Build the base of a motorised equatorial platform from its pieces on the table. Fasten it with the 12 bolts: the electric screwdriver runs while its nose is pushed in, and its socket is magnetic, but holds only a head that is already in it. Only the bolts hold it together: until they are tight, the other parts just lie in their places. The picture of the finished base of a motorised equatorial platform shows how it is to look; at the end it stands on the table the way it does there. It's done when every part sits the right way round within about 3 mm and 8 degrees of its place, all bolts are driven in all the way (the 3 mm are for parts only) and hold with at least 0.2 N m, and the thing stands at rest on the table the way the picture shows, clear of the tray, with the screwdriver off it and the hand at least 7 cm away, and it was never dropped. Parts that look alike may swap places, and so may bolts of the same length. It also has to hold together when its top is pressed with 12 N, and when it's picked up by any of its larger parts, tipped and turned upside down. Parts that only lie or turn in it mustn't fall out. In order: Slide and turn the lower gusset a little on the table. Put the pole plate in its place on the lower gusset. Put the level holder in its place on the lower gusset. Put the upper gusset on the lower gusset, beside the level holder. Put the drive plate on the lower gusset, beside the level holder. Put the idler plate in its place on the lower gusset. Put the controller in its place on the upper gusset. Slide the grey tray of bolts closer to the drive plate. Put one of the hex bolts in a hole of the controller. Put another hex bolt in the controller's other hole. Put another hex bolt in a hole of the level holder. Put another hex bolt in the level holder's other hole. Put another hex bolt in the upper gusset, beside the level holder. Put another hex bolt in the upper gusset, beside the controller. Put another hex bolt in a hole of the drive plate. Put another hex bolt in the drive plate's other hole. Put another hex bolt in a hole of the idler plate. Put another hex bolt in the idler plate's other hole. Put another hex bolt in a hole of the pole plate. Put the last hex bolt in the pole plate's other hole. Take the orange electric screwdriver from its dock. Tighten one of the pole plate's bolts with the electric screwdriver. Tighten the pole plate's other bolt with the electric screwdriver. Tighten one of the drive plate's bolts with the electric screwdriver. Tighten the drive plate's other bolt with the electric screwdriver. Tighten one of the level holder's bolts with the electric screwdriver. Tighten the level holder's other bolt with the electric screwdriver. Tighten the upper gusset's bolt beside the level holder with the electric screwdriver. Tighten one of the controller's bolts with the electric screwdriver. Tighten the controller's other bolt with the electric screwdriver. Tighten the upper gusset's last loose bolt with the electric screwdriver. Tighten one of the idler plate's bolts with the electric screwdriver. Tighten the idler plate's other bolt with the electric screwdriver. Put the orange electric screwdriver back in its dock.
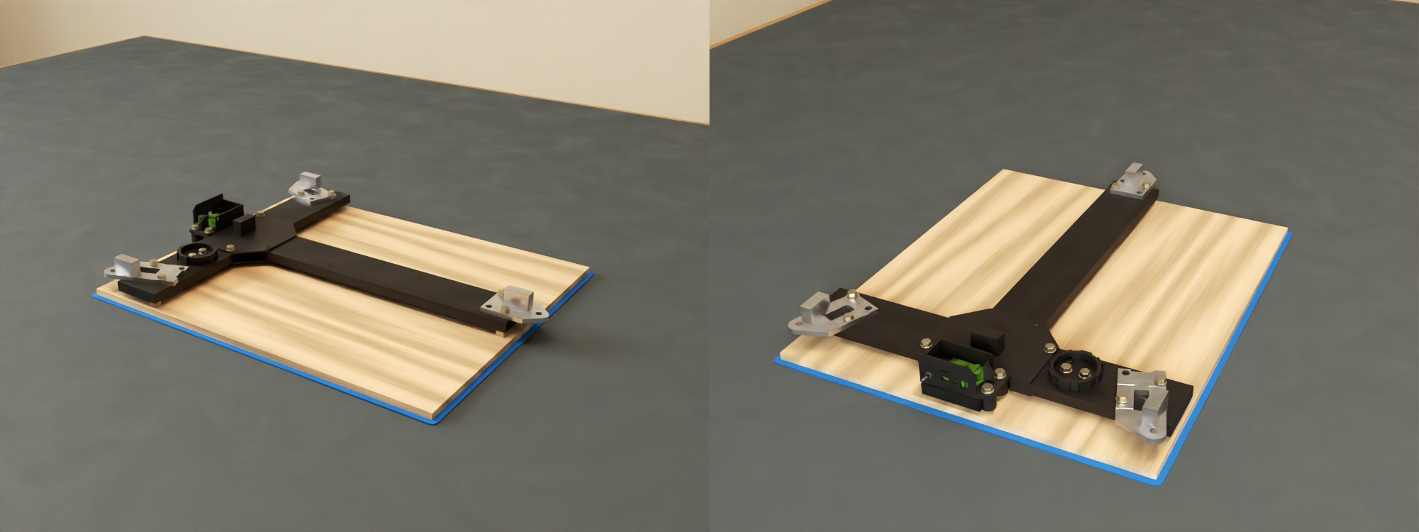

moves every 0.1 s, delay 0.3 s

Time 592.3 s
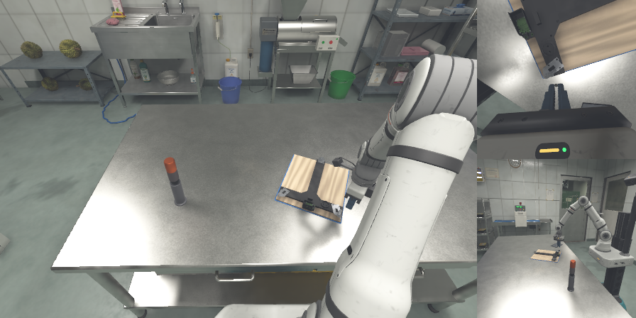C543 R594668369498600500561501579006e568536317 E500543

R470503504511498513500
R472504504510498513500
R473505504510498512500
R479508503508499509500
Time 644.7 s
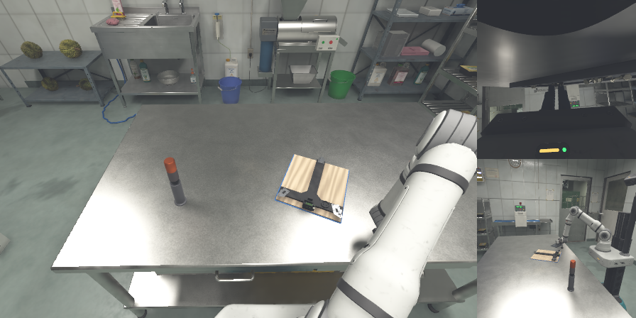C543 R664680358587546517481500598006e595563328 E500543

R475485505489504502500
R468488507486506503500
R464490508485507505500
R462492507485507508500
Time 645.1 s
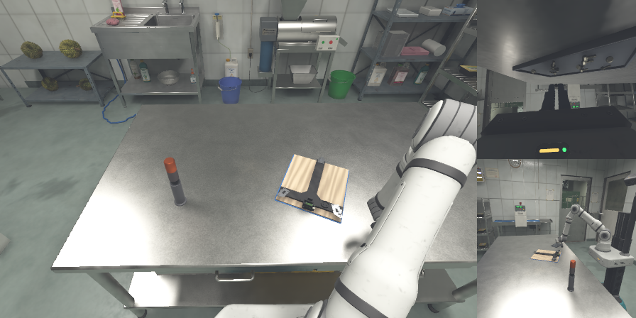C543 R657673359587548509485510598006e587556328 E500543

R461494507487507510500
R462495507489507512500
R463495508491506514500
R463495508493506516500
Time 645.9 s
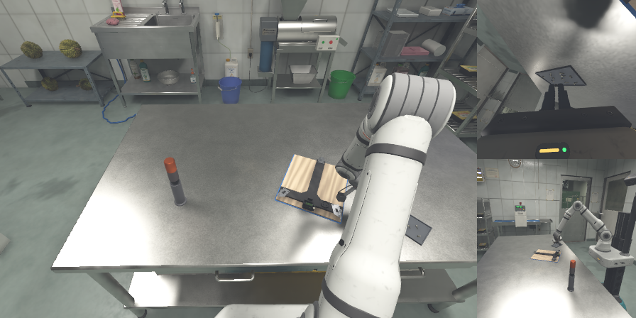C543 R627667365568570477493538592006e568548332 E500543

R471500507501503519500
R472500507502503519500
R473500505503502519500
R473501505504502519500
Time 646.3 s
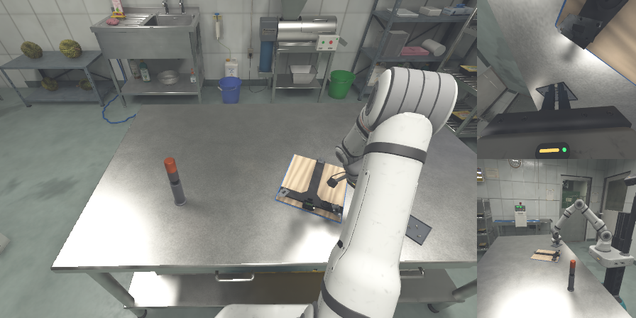C543 R613667368545585472488537592006e565545330 E500543

R474501505504502519500
R475501505505502519500
R475502505506502519500
R474502505507501518500
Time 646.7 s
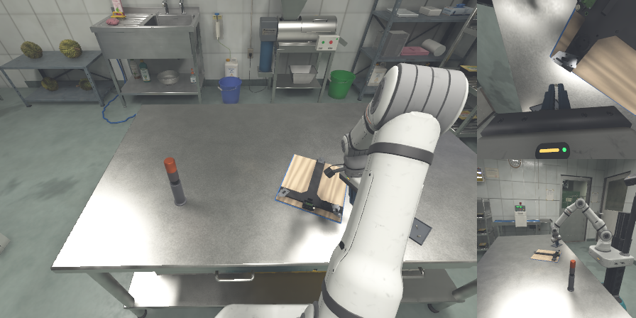C543 R599667371515596476481526594006e566543326 E500543

R474503505507501518500
R474503505508502518500
R474504505508503517500
R474505505509503516500
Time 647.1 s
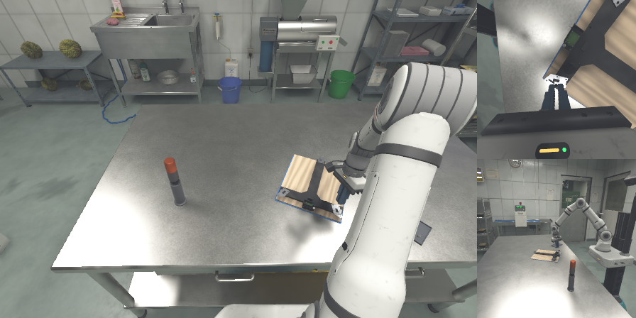C543 R589668374492598485477513596006e567542325 E500543

R476506505509502515500
R480507503508502513500
R486510502505502509500
R493511501503501505500
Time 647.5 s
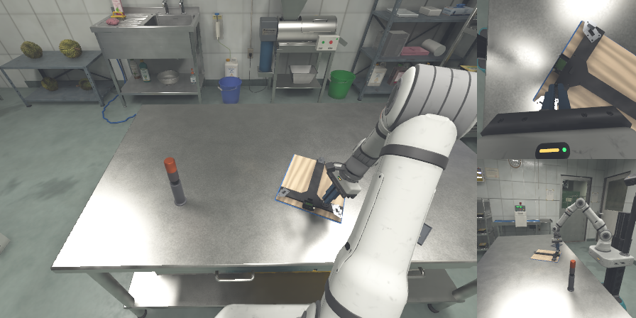C543 R578669376468595498479495598006e570542324 E500543

R498510500
R500506500
R500502500
hold
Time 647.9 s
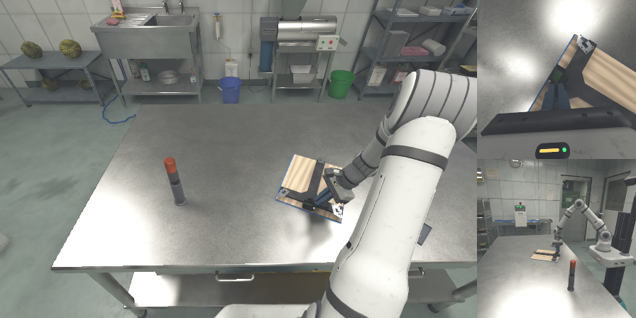C543 R572674377457590505482487597006e572545326 E500543

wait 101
R500500500
R500501500
R500502500
R500502500
R500502499
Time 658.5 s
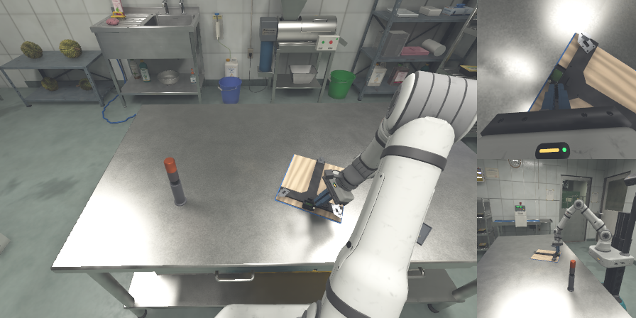C543 R572675377457590505482486597006e573546327 E500543

R500502499
R500502500
R500502500
hold
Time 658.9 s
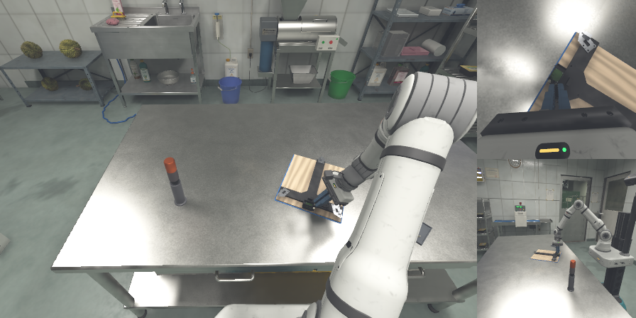C543 R572676377457590505482486597006e573546327 E500543

hold
R500500500
hold
hold
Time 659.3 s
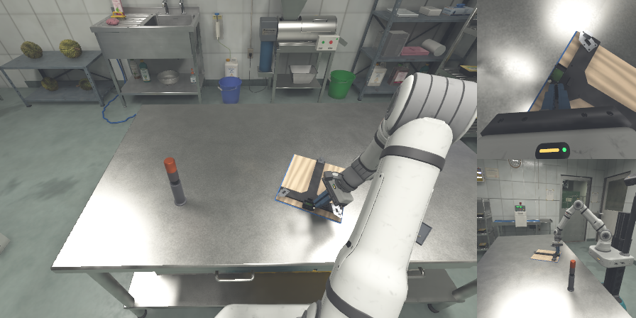C543 R572676377457590505482486597006e573547328 E500543

hold
hold
hold
hold
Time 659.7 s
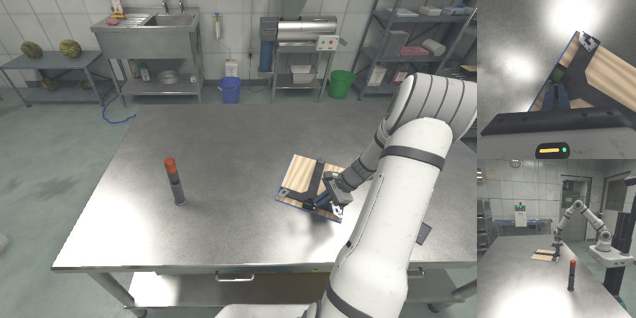C543 R572677377457590505482486597006e573547328 E500543

hold
hold
hold
hold
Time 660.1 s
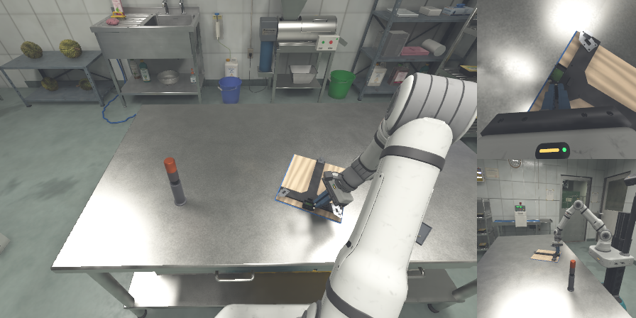C543 R572677377457590505482486597006e573547328 E500543

hold
hold
hold
hold
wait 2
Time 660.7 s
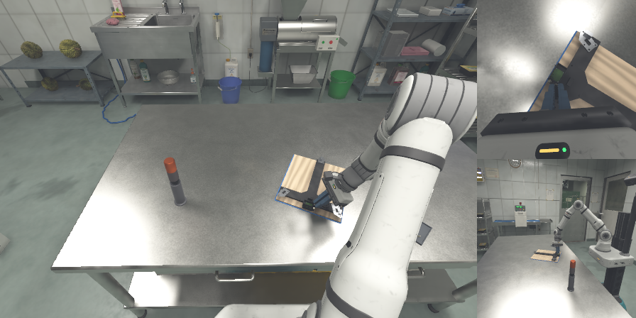C543 R572677377457590505482486597006e573547328 E500543

hold
hold
hold
hold
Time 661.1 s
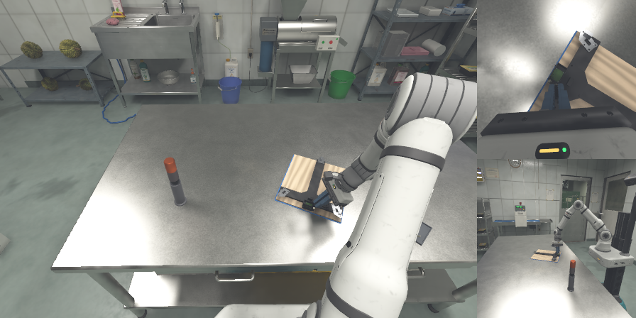C543 R572677377457590505482486597006e573547328 E500543

hold
hold
hold
hold
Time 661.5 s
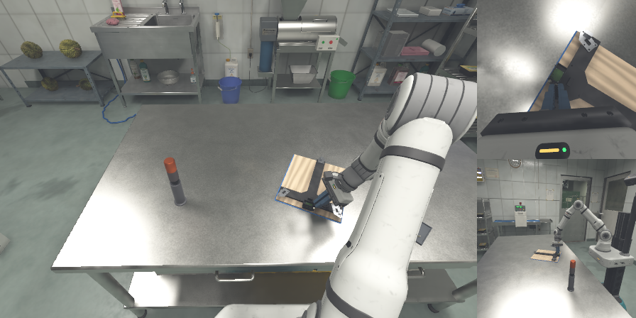C543 R572677377457590505482486597006e573547328 E500543

hold
hold
hold
hold
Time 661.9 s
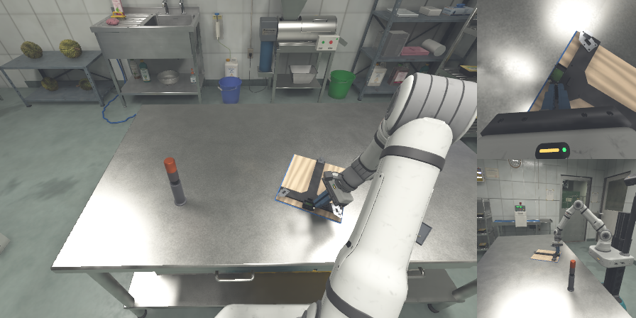C543 R572677377457590505482486597006e573547328 E500543

hold
hold
hold
hold
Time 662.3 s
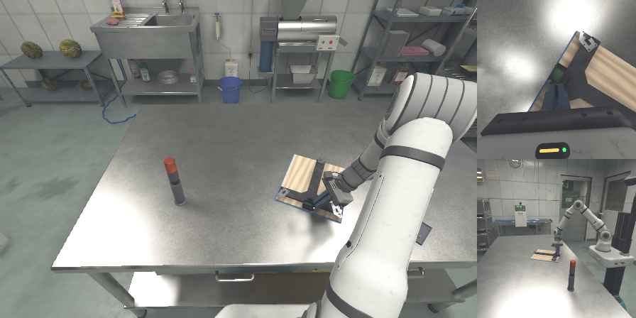C543 R572677377457590505482486597006e573547328 E500543

hold
hold
hold
hold
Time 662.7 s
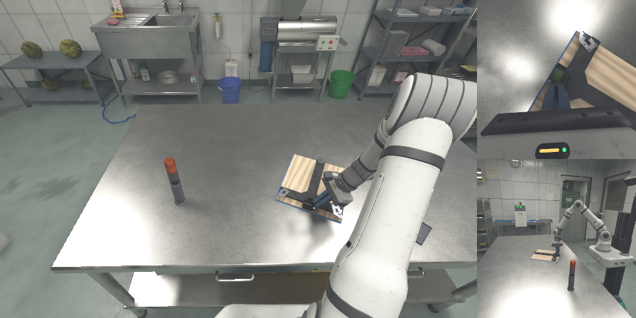C543 R572677377457590505482486597006e573547328 E500543

hold
hold
hold
hold
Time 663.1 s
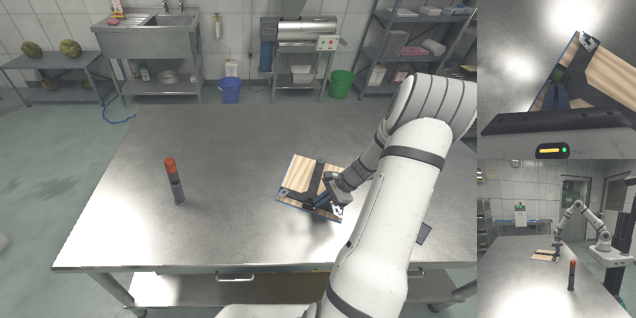C543 R572677377457590505482486597006e573547328 E500543

hold
R500500500500500500505
hold
hold
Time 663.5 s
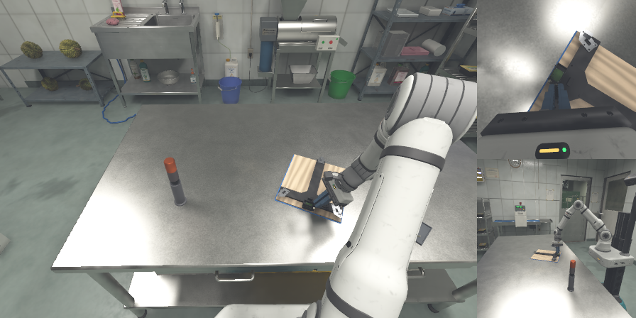C543 R572677377457590505482486597006e573547328 E500543

hold
hold
hold
hold
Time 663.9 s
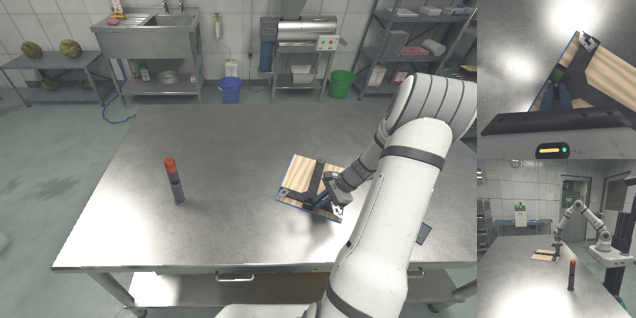C543 R572677377457590505482486597011e573547328 E500543

hold
hold
hold
hold
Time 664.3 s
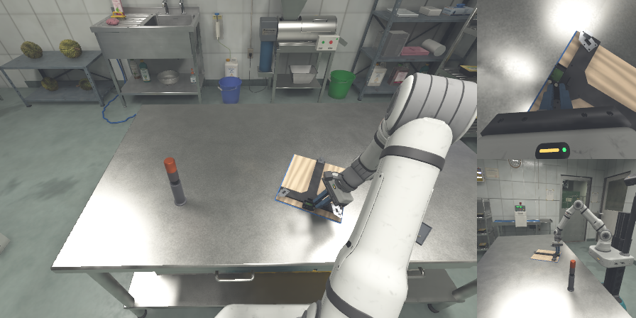C543 R572677377457590505482486597011e573547328 E500543

hold
hold
hold
hold
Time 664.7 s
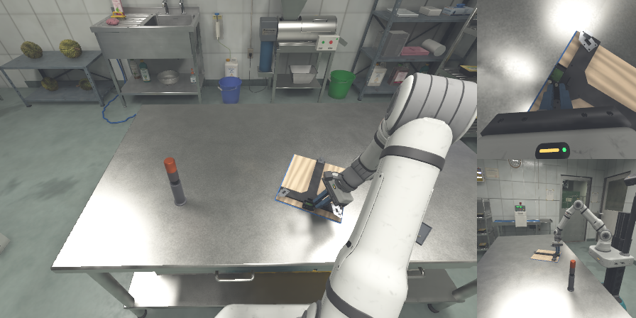C543 R572677377457590505482486597011e573547328 E500543

hold
hold
hold
hold
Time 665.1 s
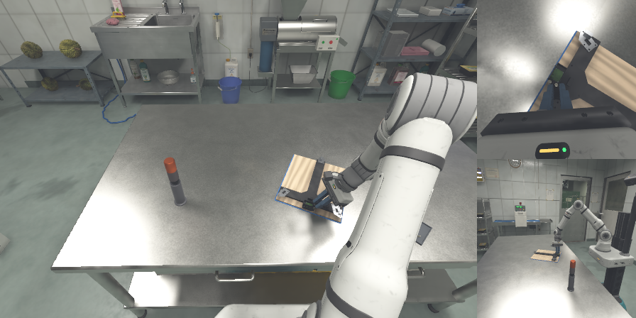C543 R572677377457590505482486597011e573547328 E500543

hold
hold
hold
hold
